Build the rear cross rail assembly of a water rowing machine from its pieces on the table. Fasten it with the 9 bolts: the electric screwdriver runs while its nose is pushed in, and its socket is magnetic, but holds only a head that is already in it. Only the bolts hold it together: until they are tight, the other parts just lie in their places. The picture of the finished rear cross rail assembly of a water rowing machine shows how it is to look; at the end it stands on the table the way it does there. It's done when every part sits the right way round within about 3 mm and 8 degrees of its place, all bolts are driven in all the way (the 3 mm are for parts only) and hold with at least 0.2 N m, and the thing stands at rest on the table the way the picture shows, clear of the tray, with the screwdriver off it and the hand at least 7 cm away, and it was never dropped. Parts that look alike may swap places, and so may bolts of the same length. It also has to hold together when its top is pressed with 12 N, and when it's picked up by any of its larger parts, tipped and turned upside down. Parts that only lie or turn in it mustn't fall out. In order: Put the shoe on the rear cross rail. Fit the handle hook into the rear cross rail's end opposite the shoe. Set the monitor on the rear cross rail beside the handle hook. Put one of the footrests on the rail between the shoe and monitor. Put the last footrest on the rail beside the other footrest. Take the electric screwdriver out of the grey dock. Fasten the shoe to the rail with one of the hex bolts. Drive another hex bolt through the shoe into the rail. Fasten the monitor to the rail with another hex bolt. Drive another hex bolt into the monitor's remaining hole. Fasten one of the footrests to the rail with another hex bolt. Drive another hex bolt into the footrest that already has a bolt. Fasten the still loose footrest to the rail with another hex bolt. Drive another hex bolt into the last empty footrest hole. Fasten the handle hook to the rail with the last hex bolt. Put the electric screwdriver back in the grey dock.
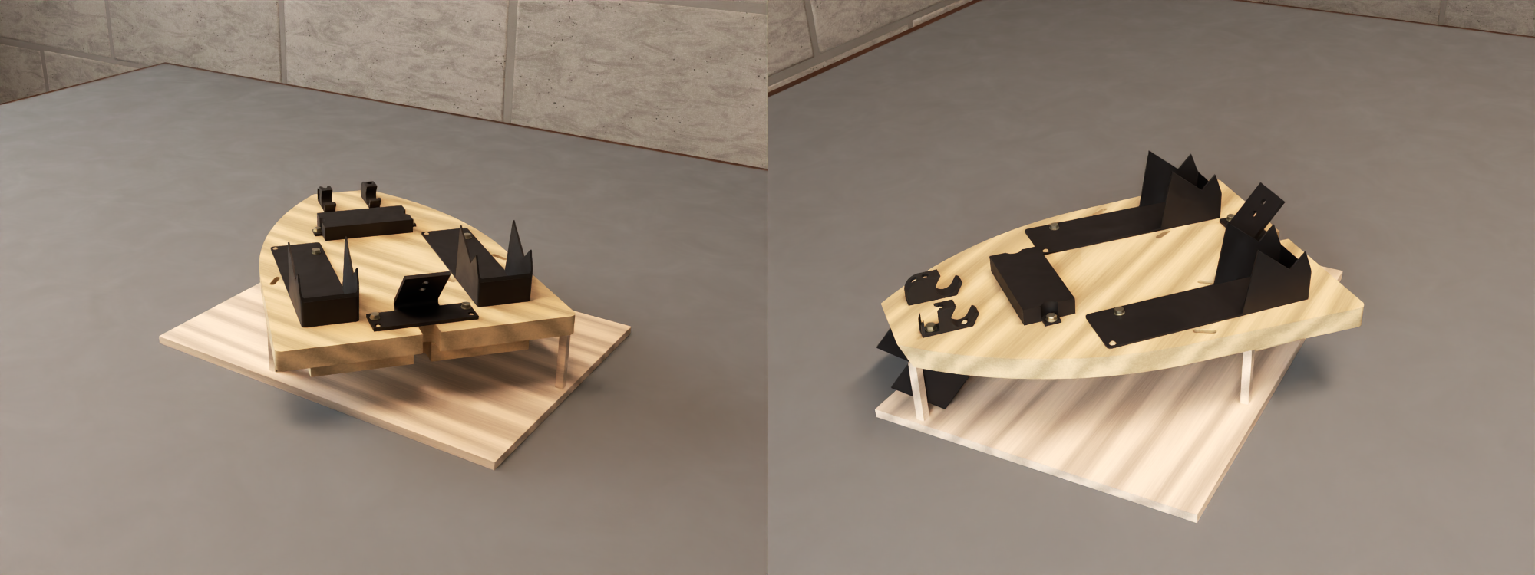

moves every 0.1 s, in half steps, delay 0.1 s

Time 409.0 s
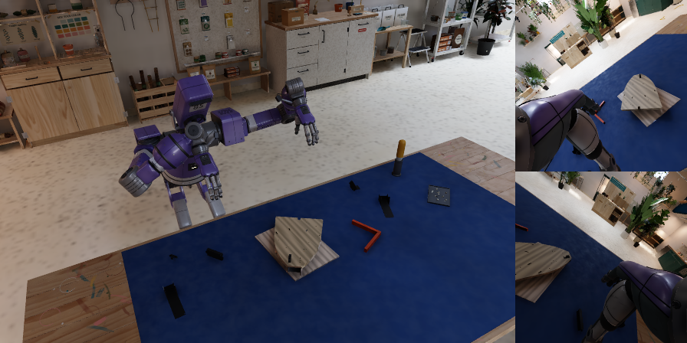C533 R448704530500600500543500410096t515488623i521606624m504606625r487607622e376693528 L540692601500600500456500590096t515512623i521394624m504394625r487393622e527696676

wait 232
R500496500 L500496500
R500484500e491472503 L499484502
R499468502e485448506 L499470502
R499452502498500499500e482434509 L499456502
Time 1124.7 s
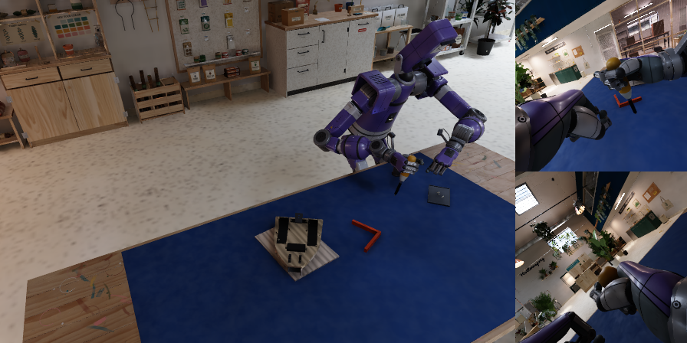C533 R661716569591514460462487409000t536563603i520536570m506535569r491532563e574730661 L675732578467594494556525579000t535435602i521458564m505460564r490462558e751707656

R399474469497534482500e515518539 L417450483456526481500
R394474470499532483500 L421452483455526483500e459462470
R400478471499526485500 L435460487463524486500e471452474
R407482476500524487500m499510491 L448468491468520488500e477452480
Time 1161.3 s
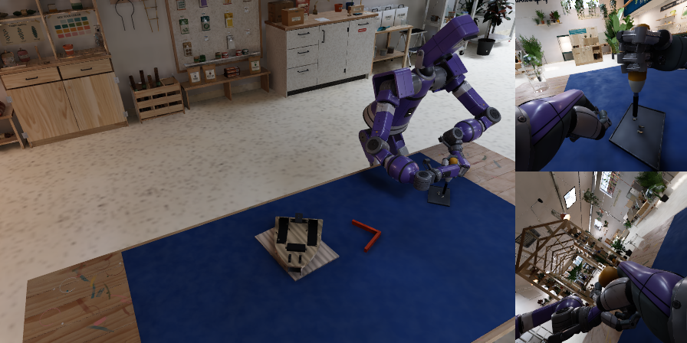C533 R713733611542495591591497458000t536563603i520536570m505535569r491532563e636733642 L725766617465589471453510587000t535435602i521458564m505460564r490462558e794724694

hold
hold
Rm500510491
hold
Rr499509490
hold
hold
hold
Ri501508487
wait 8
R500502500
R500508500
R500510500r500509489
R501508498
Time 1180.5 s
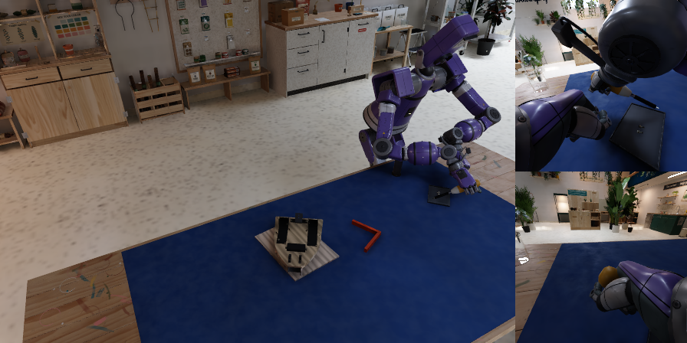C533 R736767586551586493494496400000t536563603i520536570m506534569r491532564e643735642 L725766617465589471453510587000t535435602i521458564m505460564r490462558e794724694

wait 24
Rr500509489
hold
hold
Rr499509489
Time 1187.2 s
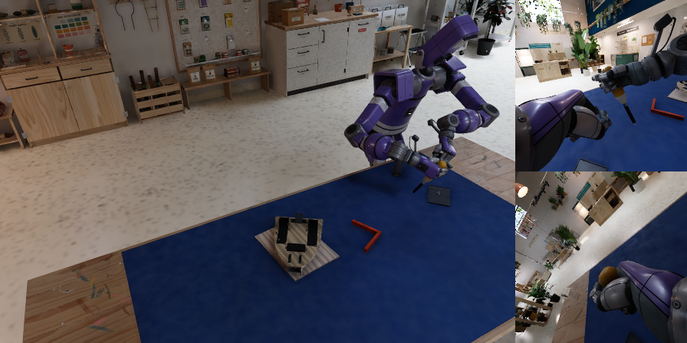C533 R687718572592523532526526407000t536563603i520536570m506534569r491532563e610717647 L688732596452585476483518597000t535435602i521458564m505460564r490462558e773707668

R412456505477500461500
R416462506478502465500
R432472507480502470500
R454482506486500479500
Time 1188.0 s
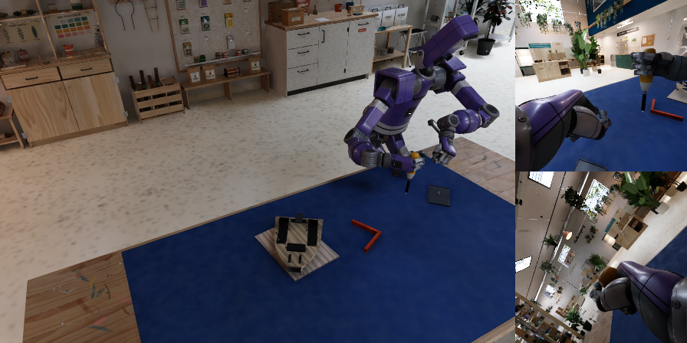C533 R664706573596496527527496404000t536563603i520535570m505534569r491532564e612727656 L688732596452584476483518597000t535435602i521458564m505460564r490462558e773708668

Rr499509489
hold
Rm500510491 B500499500
B500497500
B500494500
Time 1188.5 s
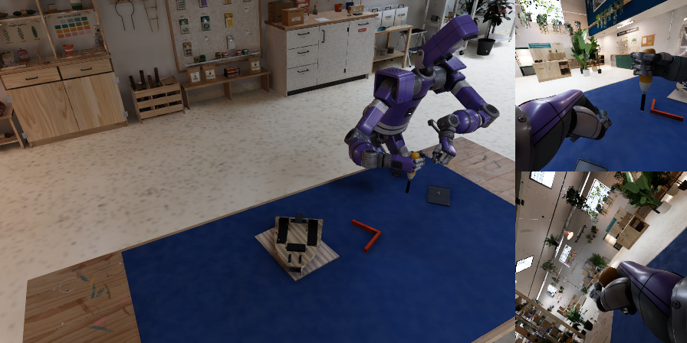C533 R664706573596496528528496404000t536563603i520535570m505534569r491532563e613727655 L688732596452584476483518597000t535435602i521458564m505460564r490462558e773708668

B500491500
B500488500
Ri500508486 B500485500
B500482500
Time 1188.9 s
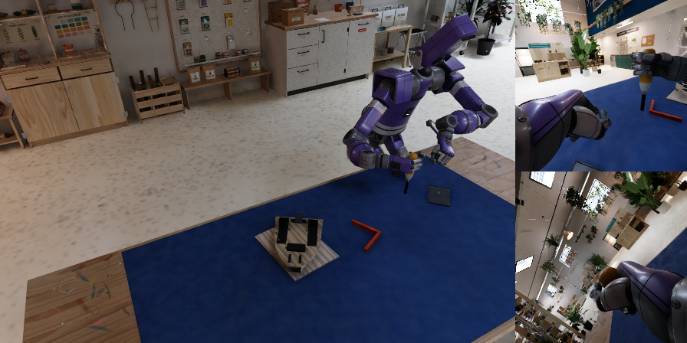C533 R661706571596496528528496404000t536563603i520535570m505534569r491532563e610727654 L685732595452584476483518597000t535435602i521458564m505460564r490462558e770708667

B500480500
B500477499
Rm501511492 B499475499
Ri501508487 B499473500
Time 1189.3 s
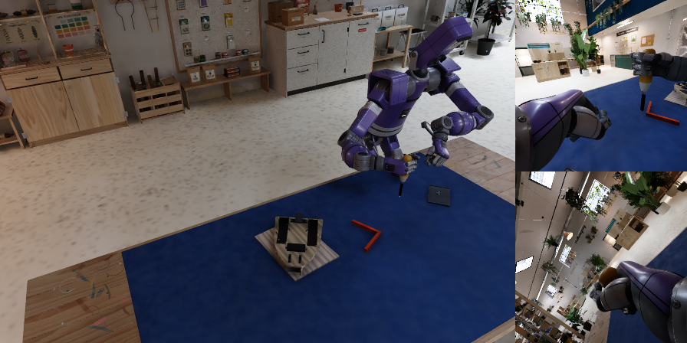C533 R654706568596496528528496404000t536563603i519535570m505534569r491532563e602727650 L677732591452584476484518597000t535435602i521458564m505460564r490462558e763708663

B500471500
B500469500
B500467499
B500465500
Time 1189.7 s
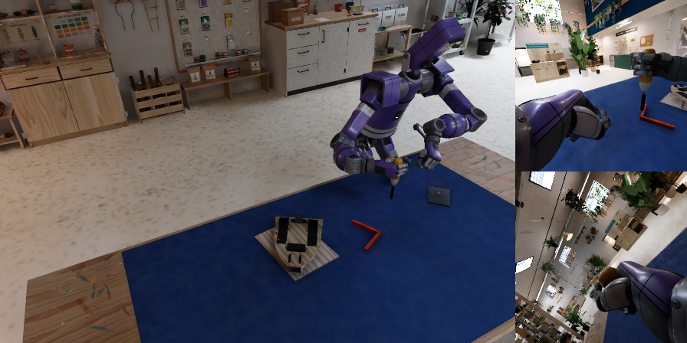C533 R643706563596496528528496404000t536563603i519535570m506534569r491532563e592727645 L666732586452584476484518597000t535435602i521458564m505460564r490462558e752708657

B500463500
Rm500511492 B499462500
R500498500 B499461499
Ri502508487 B499460499
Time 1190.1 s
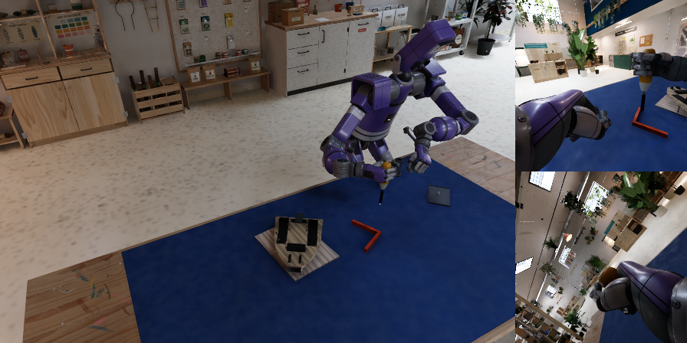C533 R629706556596496528528496404000t536563603i519535570m506534569r491532563e578727638 L653732579452584476484518597000t535435602i521458564m505460564r490462558e739708651

B500460499
Rm499510492 B500458500
B500459500
B500458500
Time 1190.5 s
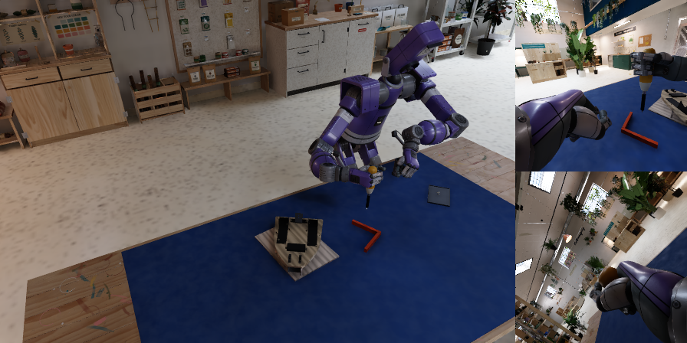C533 R613706549596496528527496404000t536563603i520535570m506534569r491532563e563727631 L637732572452584476484518597000t535435602i521458564m505460564r490462558e723708643

B500459499
B499458499
B499459499
B499459500
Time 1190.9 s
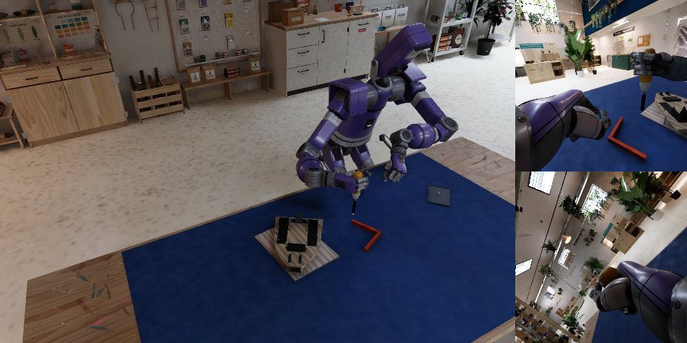C533 R598706541596496528527496404000t536563603i520535570m505534569r491532563e547727623 L622732564452584476484518597000t535435602i521458564m505460564r490462558e708708635

B500460500
B500461500
Ri501509487m500510492r500509490 B500463499
B500464499
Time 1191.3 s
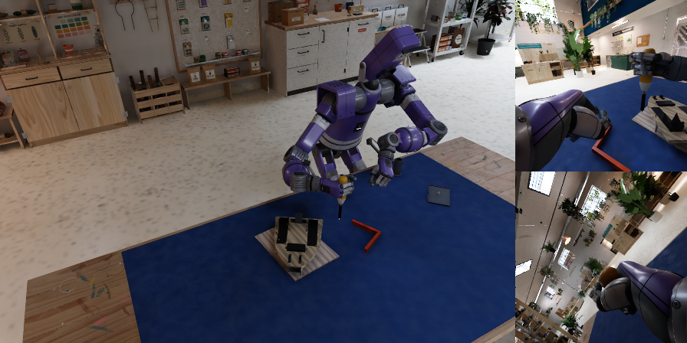C533 R582706534596496527527496404000t536563603i520535570m505534569r491532563e532727616 L606732557452584476484518597000t535435602i521458564m505460564r490462558e693708628

B500465500
B499466500
B499468500
B500471499
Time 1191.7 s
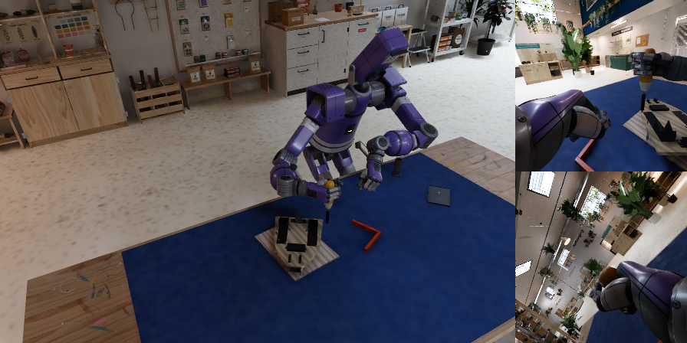C533 R569706527596496527527496404000t536563603i520535570m505534569r491532564e519727610 L593732550452584476484518597000t535435602i521458564m505460564r490462558e679708621

B500474500
Rm501510491 B500476500
B500478500
B500481499
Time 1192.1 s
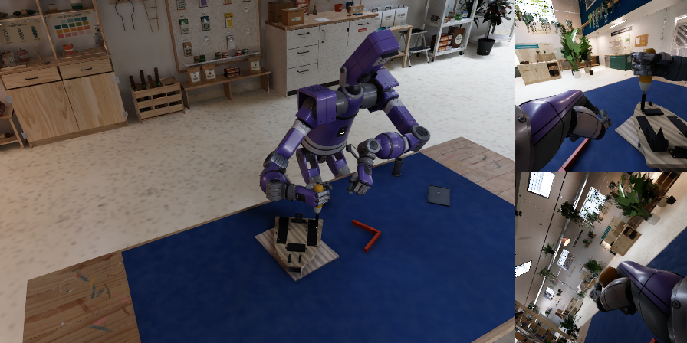C533 R559706522596496527527496404000t536563603i520535570m506534569r491532564e508727605 L583732545452584476484518597000t535435602i521458564m505460564r490462558e669708616

B500483500
B500485500
B500488500
Rm500511492r499509489 B500492500
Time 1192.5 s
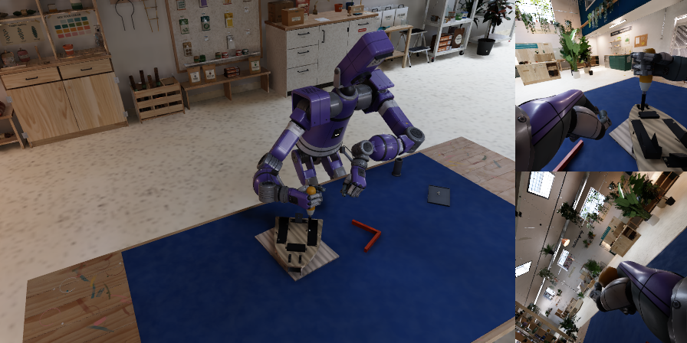C533 R552706519596496527527496404000t536563603i520535570m506534569r491532564e502727602 L576732542452584476484518597000t535435602i521458564m505460564r490462558e662708613

B500495500
B500497500
Rm499510492
hold
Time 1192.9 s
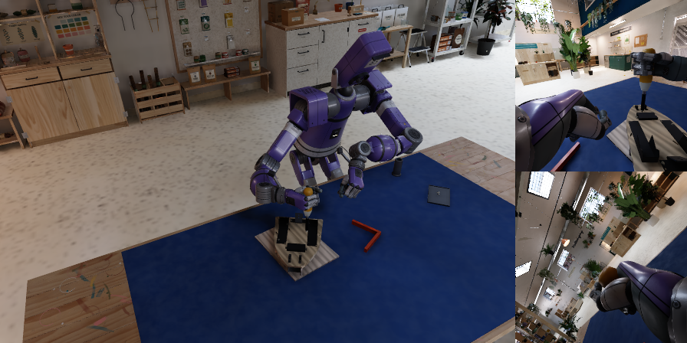C533 R550706518596496527527496404000t536563603i520535570m506534569r491532564e499727601 L574732541451584476484518597000t535435602i521458564m505460564r490462558e660708612

hold
hold
hold
hold
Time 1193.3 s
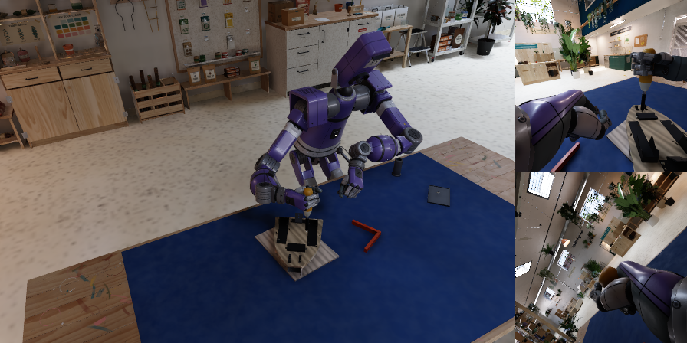C533 R550706518596496527527496404000t536563603i520535570m505534570r491532564e499727600 L574732541451584476484518597000t535435602i521458564m505460564r490462558e660708612

hold
Rm500510491
hold
hold
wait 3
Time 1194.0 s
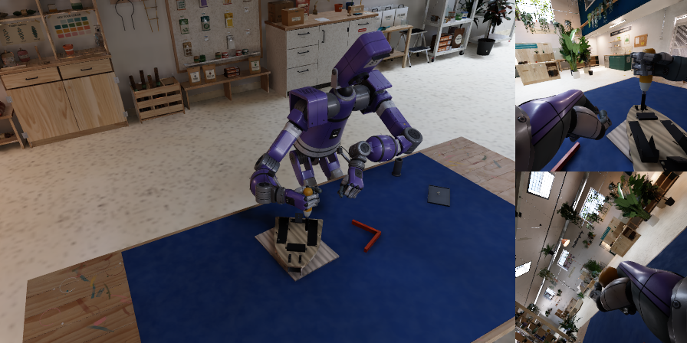C533 R550706518596496527527496404000t536563603i520535570m505534569r491532564e499727600 L574732541451584476484518597000t535435602i521458564m505460564r490462558e660708612

hold
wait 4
R502500501
R510508501
R516516501
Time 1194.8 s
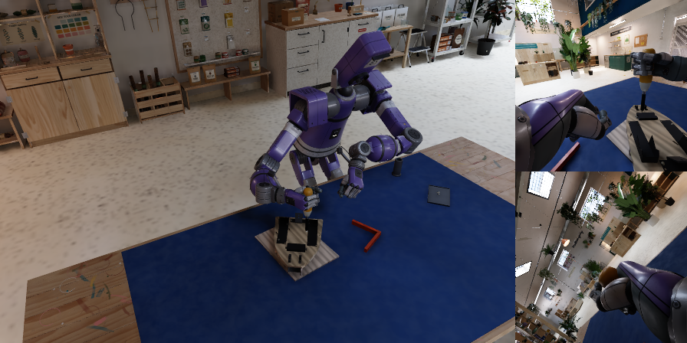C533 R550706518596496527527496404000t536563603i520535570m505534569r491532563e499727600 L574732541451584476484518597000t535435602i521458564m505460564r490462558e660708612

R515528501499502502500m501511492
R508538501
R502544501
R499540502
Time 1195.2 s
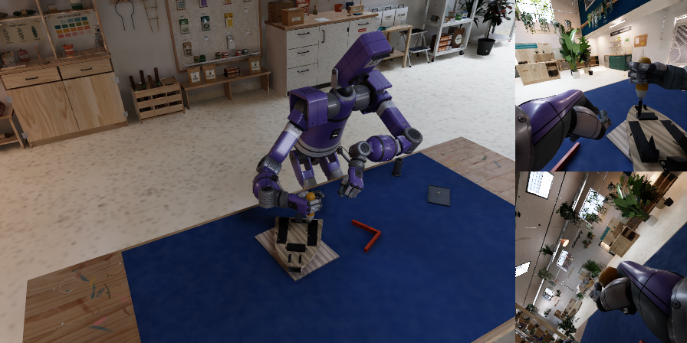C533 R552713518596496526526496404000t536563603i520535570m506534569r491532564e501730602 L574732541451584476484518597000t535435602i521458564m505460564r490462558e660708612

R500532500
R500522500
R500510500m500510492
hold
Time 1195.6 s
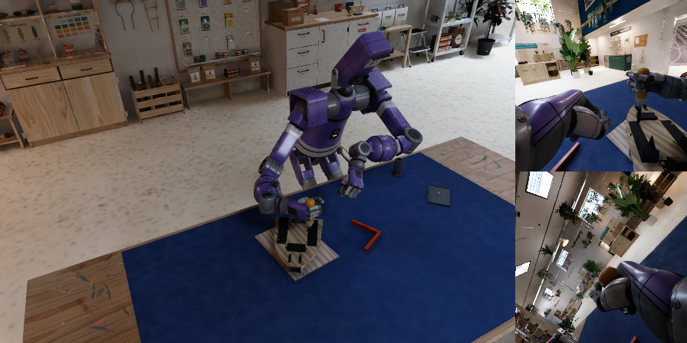C533 R552719518596496526526496404000t536563603i520535570m506534569r491532564e504732602 L574732541451584476484518597000t535435602i521458564m505460564r490462558e660708612

Rm499510492
hold
hold
hold
hold
R500498500
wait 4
R500500500m500510491
R499502502
R499506502
R499508502
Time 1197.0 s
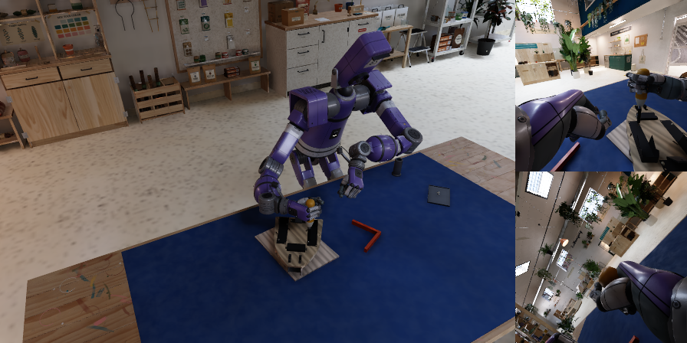C533 R552720518596496526526496404000t536563603i520535570m505534569r491532564e504732602 L574732541451584476484518597000t535435602i521458564m505460564r490462558e660708612

R500508500
R500498500
hold
hold
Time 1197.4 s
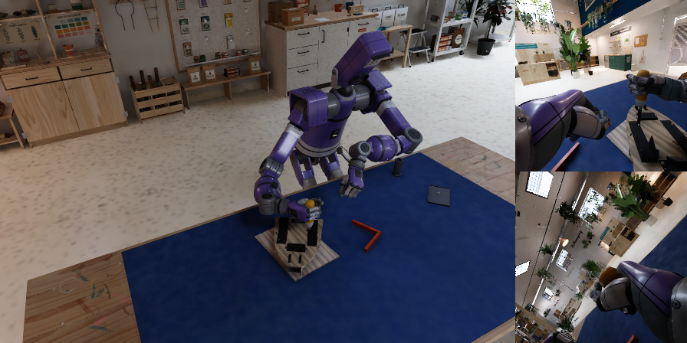C533 R552720518596496526526496404000t536563603i520535570m505534569r491532563e504732602 L574732541451584476484518597000t535435602i521458564m505460564r490462558e660708612

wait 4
Rm500511492
hold
hold
hold
R500500500
hold
hold
hold
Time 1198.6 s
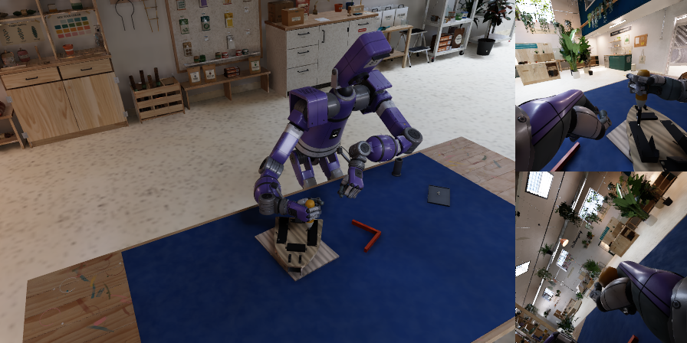C533 R552720518596496526526496404000t536563603i520535570m505534569r491532564e504732602 L574732541451584476484518597000t535435602i521458564m505460564r490462558e660708612

hold
R500500500
hold
R503500499
hold
R503500499
hold
R502500501
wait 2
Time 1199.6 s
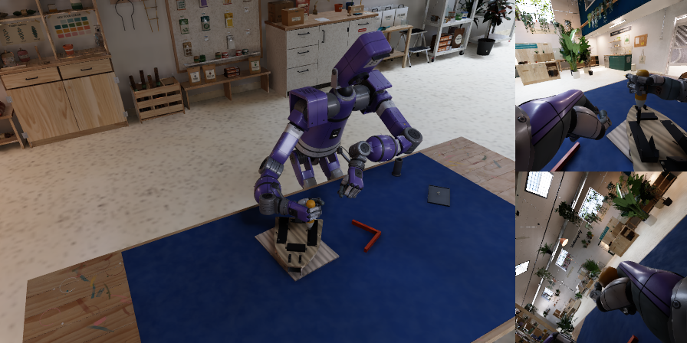C533 R553720518596496526526496404000t536563603i520535570m505534569r491532563e504732602 L574732541451584476484518597000t535435602i521458564m505460564r490462558e660708612

R497500501
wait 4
R500498500m500510491
hold
hold
hold
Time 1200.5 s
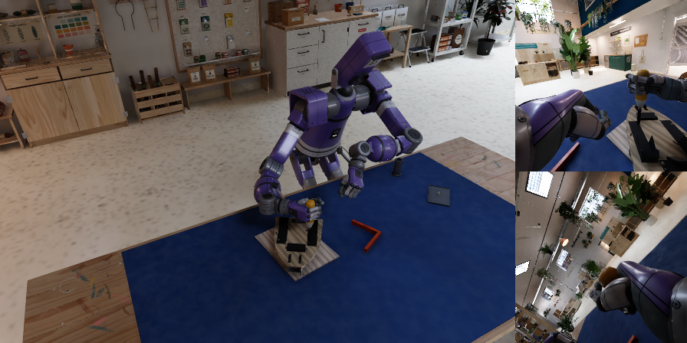C533 R552720518596496526526496404000t536563603i520535570m505534569r491532563e504732602 L574732541451584476484518597000t535435602i521458564m505460564r490462558e660708612

hold
R500500500
R501500498
hold
R503500499
R502500501
R501500503
hold
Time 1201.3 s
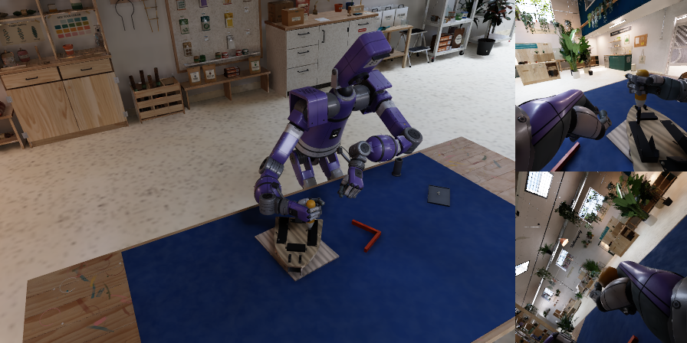C533 R553720518596496526526496404000t536563603i520535570m506534569r491532563e504732602 L574732541451584476484518597000t535435602i521458564m505460564r490462558e660708612

R499500502r500509490
R497500501
R497500501
R497500501
hold
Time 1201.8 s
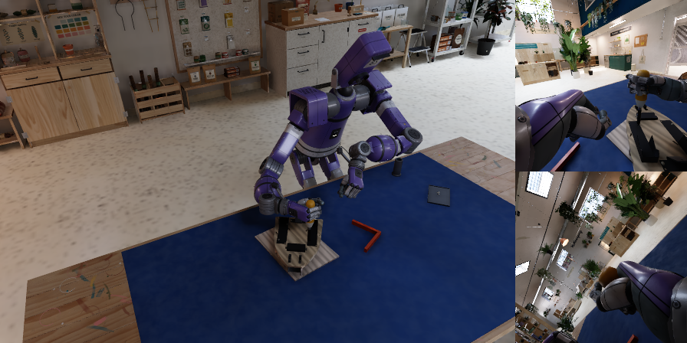C533 R552721518596496526526496404000t536563603i520535570m506534569r491532564e504733602 L574732541451584476484518597000t535435602i521458564m505460564r490462558e660708612

R498498499
R499498497
R499500497
R501500498
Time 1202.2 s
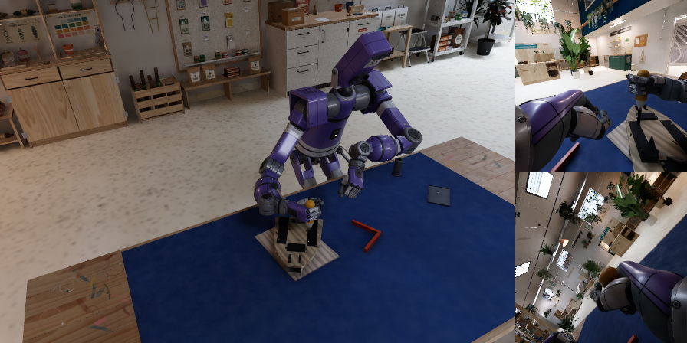C533 R552720518596495526526496404000t536563603i520535570m506534569r491532564e504733602 L574732541451584476484518597000t535435602i521458564m505460564r490462558e660708612

R501500498m500511492
R503500499
hold
R502502501
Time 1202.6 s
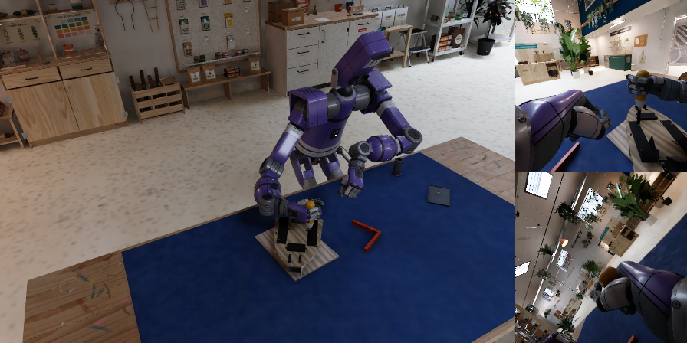C533 R552721518596495526526496404000t536563603i520536570m506534570r491532564e504733602 L574732541451584476484518597000t535435602i521458564m505460564r490462558e660708612

R501502503r499509489
hold
hold
R499500502
R498500499
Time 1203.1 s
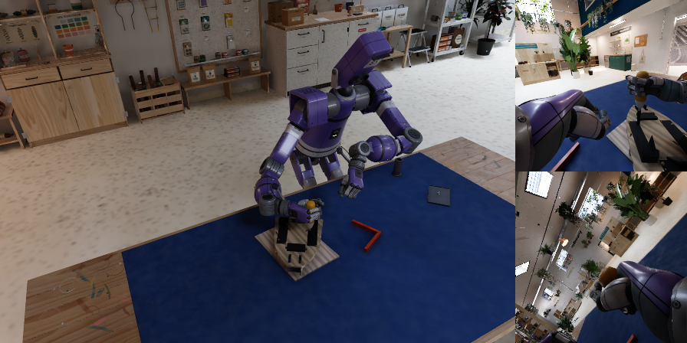C533 R552721518596496526526496404000t536563603i520536570m506534570r491532564e504733602 L574732541451584476484518597000t535435602i521458564m505460564r490462558e660708612

R498500499
R500500500
Rm500510491
hold
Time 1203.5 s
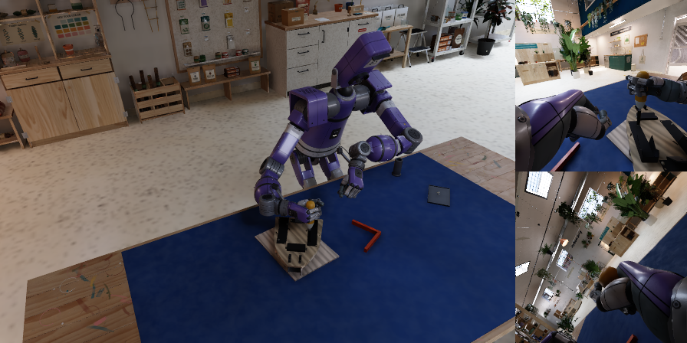C533 R552721518596496526526496404000t536563603i520535570m506534569r491532564e504733602 L574732541451584476484518597000t535435602i521458564m505460564r490462558e660708612

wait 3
R500504500
R500506500i501508487
R500508500
R500508500
hold
R500508500
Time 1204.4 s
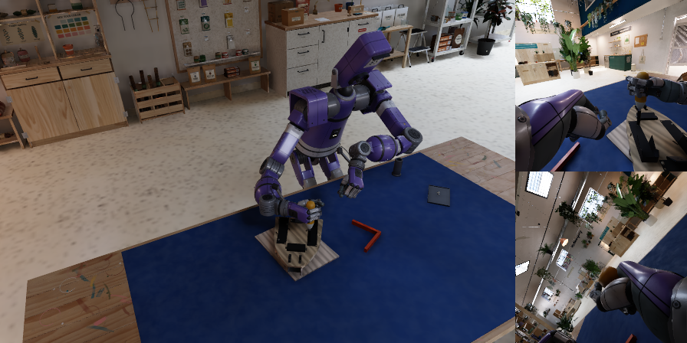C533 R552722518596496526526496404000t536563603i520535570m506534569r491532564e505733602 L574732541451584476484518597000t535435602i521458564m505460564r490462558e660708612

hold
R498508499
R498508499
hold
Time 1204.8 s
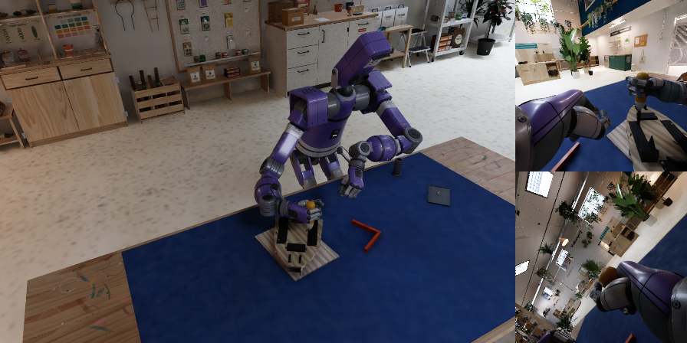C533 R552722518596497526526496404000t536563603i520535570m506534569r491532564e505733602 L574732541451584476484518597000t535435602i521458564m505460564r490462558e660708612

hold
R498508499
hold
R499510497
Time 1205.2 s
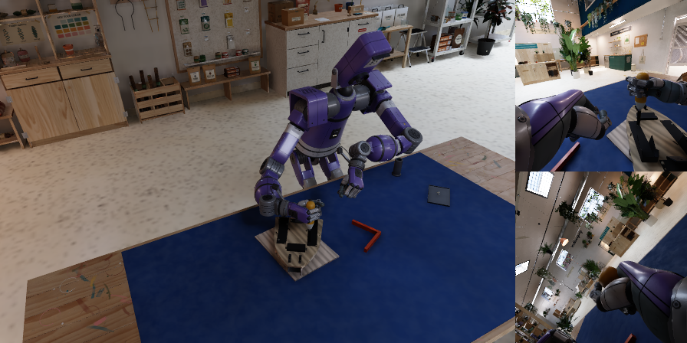C533 R552722518596497526526496404000t536563603i520535570m506534569r491532564e505733602 L574732541451584476484518597000t535435602i521458564m505460564r490462558e660708612

hold
hold
Rr499509490
Rm499511492
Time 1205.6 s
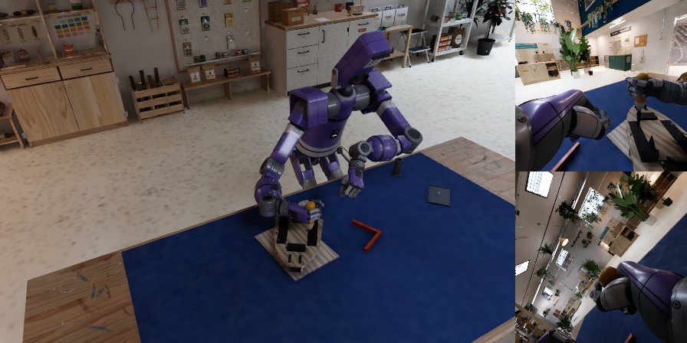C533 R552723518596497526526496404000t536563603i520535570m506534569r491532564e505733602 L574732541451584476484518597000t535435602i521458564m505460564r490462558e660708612

R498508499
hold
hold
hold
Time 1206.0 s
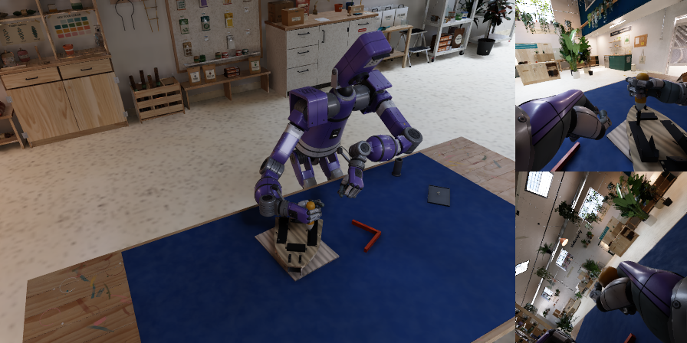C533 R552723518596497526526496404000t536563603i520536570m505535570r491532564e505733602 L574732541451584476484518597000t535435602i521458564m505460564r490462558e660708612

hold
Rm500510491
hold
hold
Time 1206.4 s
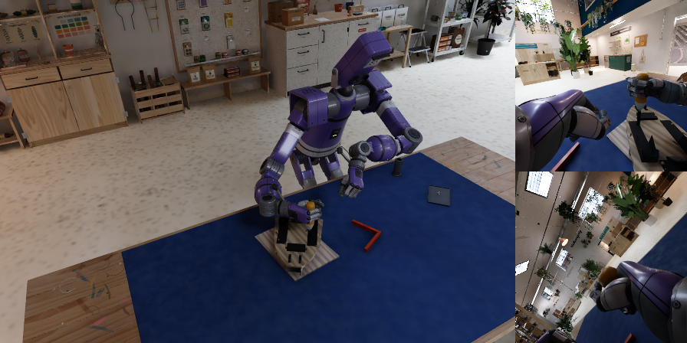C533 R552723518596497526526496404000t536563603i520535570m505534570r491532564e505733602 L574732541451584476484518597000t535435602i521458564m505460564r490462558e660708612

R500508500r499509489e547528492
hold
R501510498
hold
